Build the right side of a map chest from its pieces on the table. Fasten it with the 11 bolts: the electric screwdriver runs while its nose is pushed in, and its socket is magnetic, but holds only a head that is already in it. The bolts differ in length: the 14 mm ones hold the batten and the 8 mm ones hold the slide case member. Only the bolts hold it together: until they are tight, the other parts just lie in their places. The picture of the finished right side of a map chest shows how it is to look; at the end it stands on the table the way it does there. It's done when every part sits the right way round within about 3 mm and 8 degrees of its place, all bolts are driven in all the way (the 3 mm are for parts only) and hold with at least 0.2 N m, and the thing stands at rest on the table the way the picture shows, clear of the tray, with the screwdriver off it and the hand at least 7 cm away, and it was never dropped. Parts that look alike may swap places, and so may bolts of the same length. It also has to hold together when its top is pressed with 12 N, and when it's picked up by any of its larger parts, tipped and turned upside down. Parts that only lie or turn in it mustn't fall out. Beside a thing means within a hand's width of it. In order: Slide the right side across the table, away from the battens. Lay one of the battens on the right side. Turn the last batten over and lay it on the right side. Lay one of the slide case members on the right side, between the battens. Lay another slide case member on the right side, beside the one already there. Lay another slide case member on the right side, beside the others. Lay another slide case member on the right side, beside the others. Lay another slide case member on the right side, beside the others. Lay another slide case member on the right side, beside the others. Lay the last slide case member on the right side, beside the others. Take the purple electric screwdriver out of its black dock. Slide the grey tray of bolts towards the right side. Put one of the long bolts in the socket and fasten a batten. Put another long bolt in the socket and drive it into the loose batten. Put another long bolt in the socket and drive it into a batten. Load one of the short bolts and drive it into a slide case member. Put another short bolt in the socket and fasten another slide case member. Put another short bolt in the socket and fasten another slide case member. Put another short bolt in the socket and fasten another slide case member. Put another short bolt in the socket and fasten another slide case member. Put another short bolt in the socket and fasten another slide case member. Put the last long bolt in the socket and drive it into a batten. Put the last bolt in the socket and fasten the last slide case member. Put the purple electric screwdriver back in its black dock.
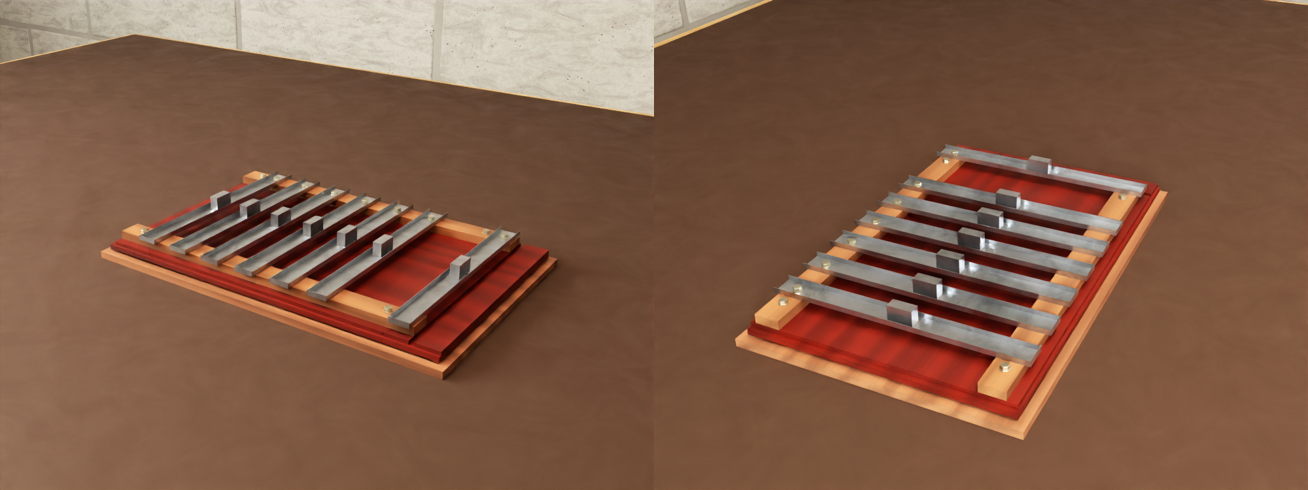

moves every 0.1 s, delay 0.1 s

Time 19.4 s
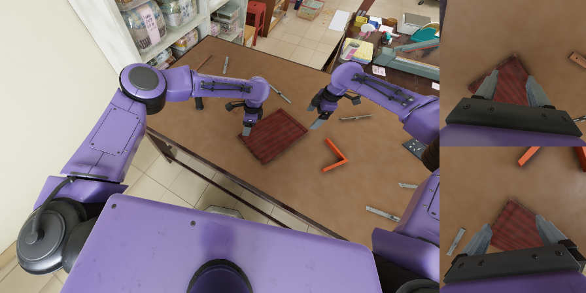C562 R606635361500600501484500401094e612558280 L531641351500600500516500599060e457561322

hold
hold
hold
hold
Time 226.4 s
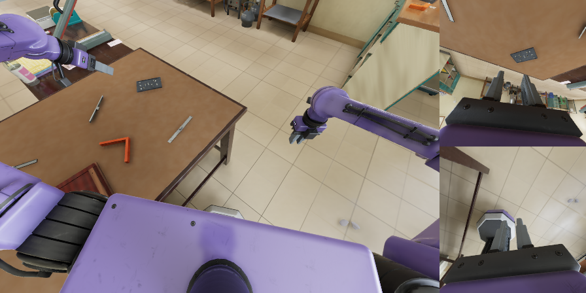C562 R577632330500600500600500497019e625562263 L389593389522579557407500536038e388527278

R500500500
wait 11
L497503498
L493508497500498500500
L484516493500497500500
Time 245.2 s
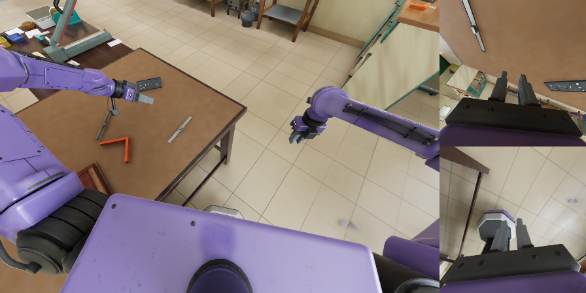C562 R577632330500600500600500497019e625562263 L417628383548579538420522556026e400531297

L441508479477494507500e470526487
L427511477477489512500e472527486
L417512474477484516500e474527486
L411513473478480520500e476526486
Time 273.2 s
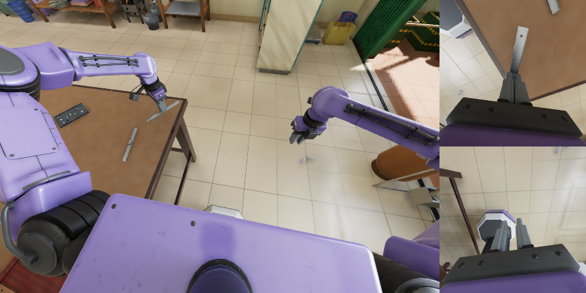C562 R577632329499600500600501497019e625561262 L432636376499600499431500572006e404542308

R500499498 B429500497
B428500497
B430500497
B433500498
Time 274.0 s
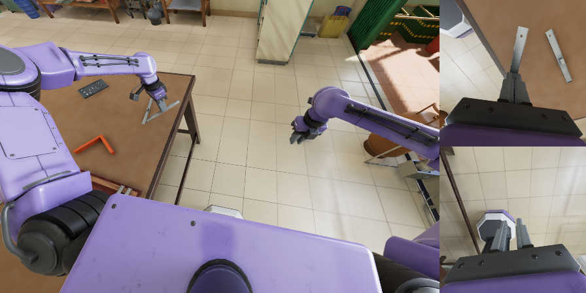C562 R577632329499600500600501497019e626562263 L433636377500600500431500572006e405542309

L499501501 B474500499
B486500499
R499501502 L499501501 B496500503
R495501505500499500500 L494501500499499500500 B500500512
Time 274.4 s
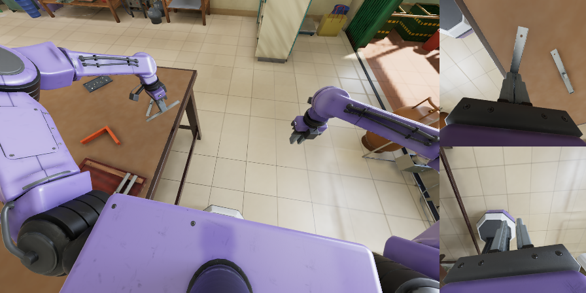C562 R577632330499600500600501497019e626562263 L432636377500600500431500572006e404542309

R489501510500497500500 L485501496499497500500 B501500525
R481499513500495500500 L473500489500495500500 B500500538
R474498515500494500500 L465499483501494499500 B500500549
R472499517500493500500 L463501481500493500500 B500500559
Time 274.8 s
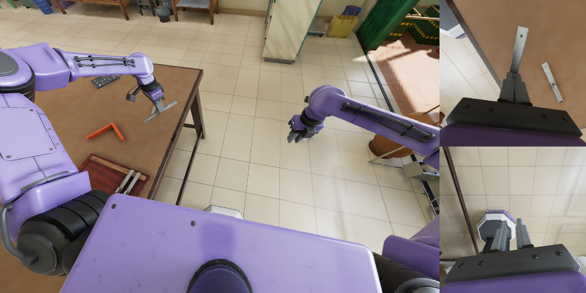C562 R574632331499600500600501499019e623561265 L428636375499600499429500571006e401542306

R473500517500494500500 L465500481500493500500 B500500568
R476500515500494500500 L469501483499494500500 B500500575
R479500512500495500500e486502518 L473500484499495500500 B500500579
R482499508501496500500 L478500486500496500500 B500500581
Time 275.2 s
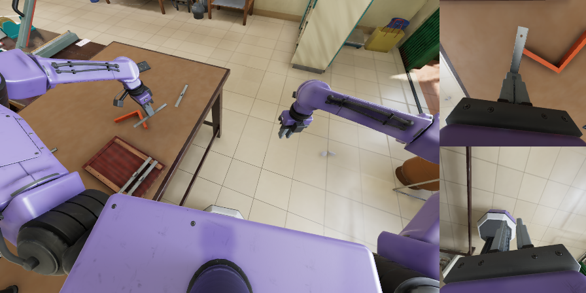C562 R566632337499600499600501506019e618560273 L417636369500600500424500565006e394541299

R487500506501497500500 L485500490 B500500582
R493499504501498500500 L491499494500498501500 B500500581
R498500501 L497499498 B500500577
R504500498500500500500 L504499502500501501500 B500500571
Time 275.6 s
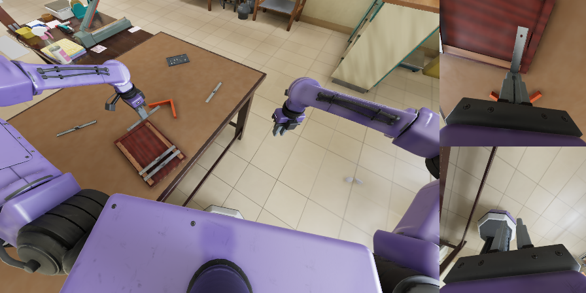C562 R562632339499600500599501510019e615561277 L412636366500600500422500562006e391541295

R509500495500502500500 L511499506500502500500 B500500563
R515500492500503500500 L518499509500504500500 B500500553
R519500489500505500500 L524499513500504500500 B500500542
R523500487500506500500 L530500515500506500500e517502518 B500500530
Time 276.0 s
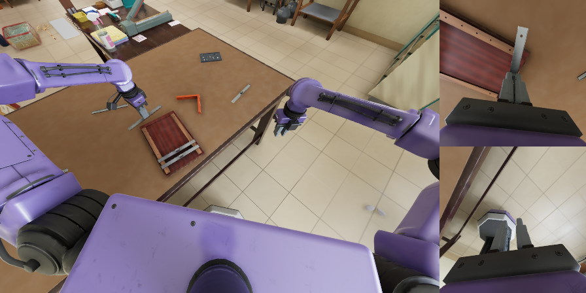C562 R563632338499600500600501509019e617561275 L414636367500600499423500563006e393541297

R526500484500507500500 L534500518500506500500 B500500517
R528500482500507500500 L538500519500507500500
R527500482500507500500 L537499518501507500500
R523500485e514505478 L531499514501506500500
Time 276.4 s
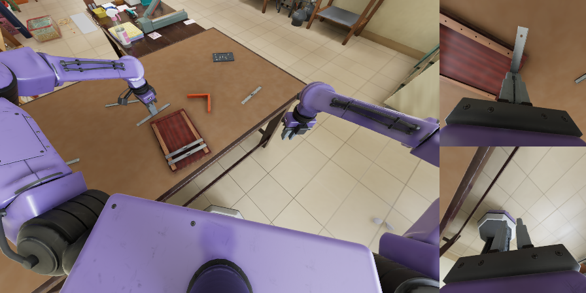C562 R571632334500600500600500502019e622561268 L424636372500600499427500568006e399541304

R515500490500504500500 L521499509
R507500494 L511500505
hold
hold
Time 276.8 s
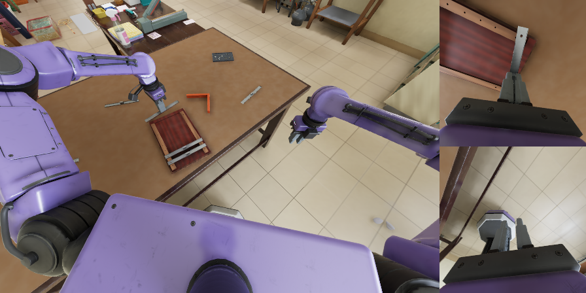C562 R577632330499600500600501497019e625561263 L432636376499600500431500572006e404542308

hold
hold
L500499499
hold
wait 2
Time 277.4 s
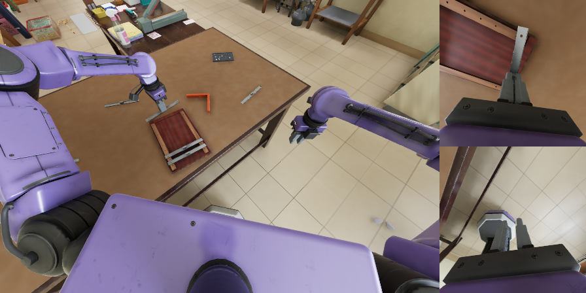C562 R577632330499600500600501496019e625561262 L432636376499600500431500572006e405541308

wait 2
L501500499
L503501495500501500500
L507503488500502500500
L513505476500505500500
L520508464500507500500
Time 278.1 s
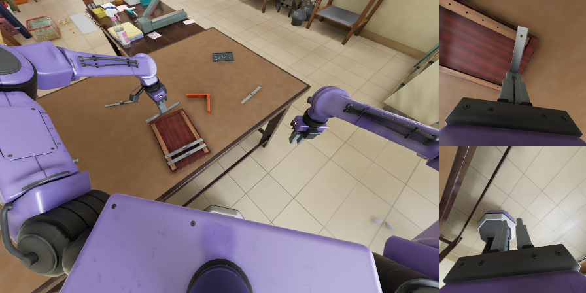C562 R577632330499600500600501496019e625561262 L433636374499600500432500573006e404541307

L528509453500509500500
L534510445500510500500e496486488
L536512441500510500500
L535513441499510500500
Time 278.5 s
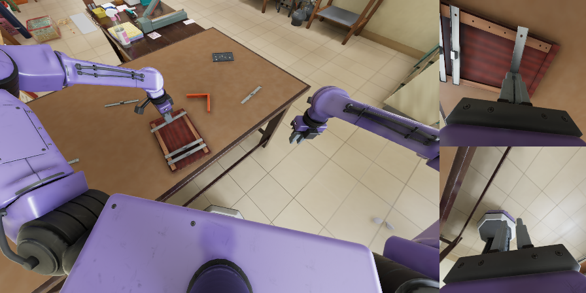C562 R577632330499600500600501496019e625561262 L442639359499600501439499579006e403537304

L530514447499509499500
L524513457499507499500
L516511469
L510509480500502500500e504499503
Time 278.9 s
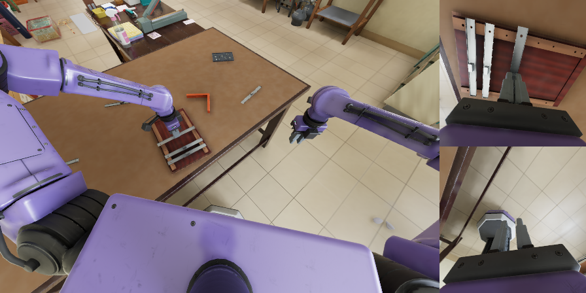C562 R577632330499600500600501496019e625561262 L452644343500600500447500585006e404533302

L505506490
hold
L501501499
hold
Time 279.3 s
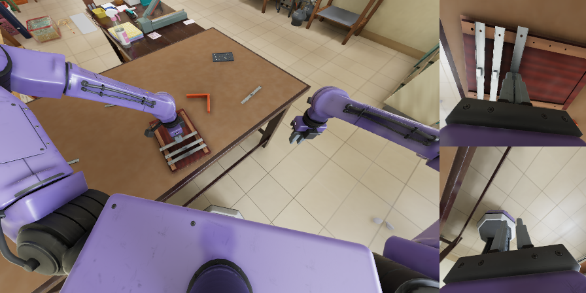C562 R577632330499600500600501496019e625561262 L454646339500600500448499585006e406533303

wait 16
L501500499
L502500499
L503501498
L504503498
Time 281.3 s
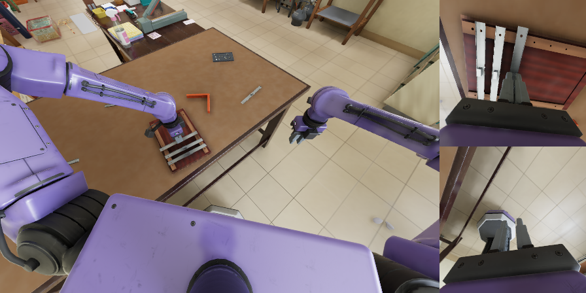C562 R577632330499600500600501496019e625561262 L454646339500600500448499585006e406533303

L504505498500501500500
L504507498
L502507499
L501507499
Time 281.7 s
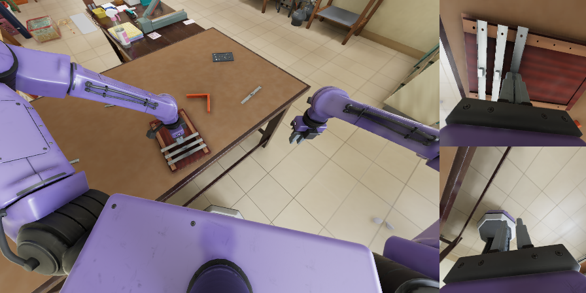C562 R577632330499600500600501496019e625561262 L455647339499600500448499586006e407533304

L500505500
L500504500
hold
hold
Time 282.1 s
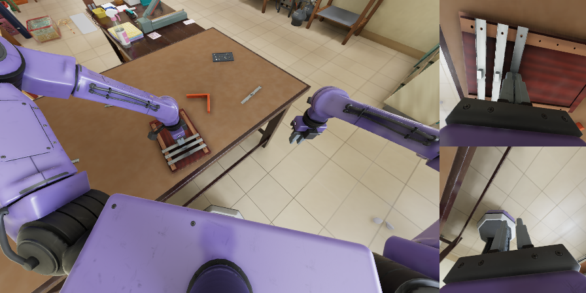C562 R577632330499600500600501496019e625561262 L455649338499600500449499586006e408534305

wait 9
L500500500
L500499501500499500500
L500498501
hold
hold
L500501500
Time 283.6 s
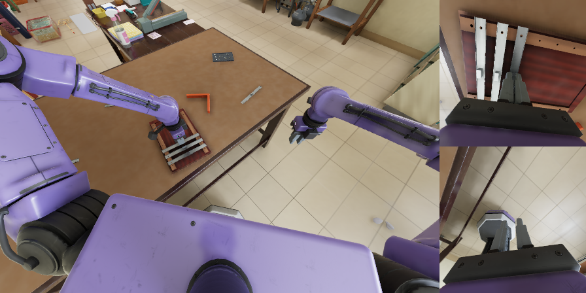C562 R577632330499600500600501496019e625561262 L455649339500600500448499585006e408533305

hold
L500502500
L500502500
hold
hold
